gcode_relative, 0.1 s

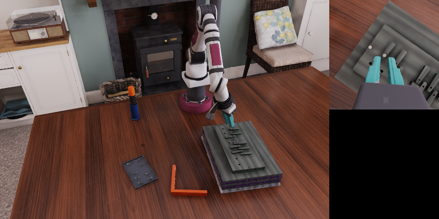R 350 23 893, -17 35 -92, 92 39 -3, 12. Camera 1127 -416 1604, -79 17 -59, 25 97 -5

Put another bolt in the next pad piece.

G91 G1 X-0.5 Y-0.3 Z0.1
